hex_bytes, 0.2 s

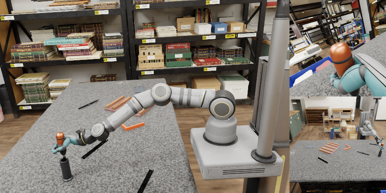R -427 580 904, -71 41 -57, -64 -3 77, 0, tips 13 31 101, 17 38 104, 3 35 101. Base. Camera 743, -2 36 93, 100 6 0

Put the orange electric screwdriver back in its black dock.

770808840800800800FFF800800800800800800800800800800800800
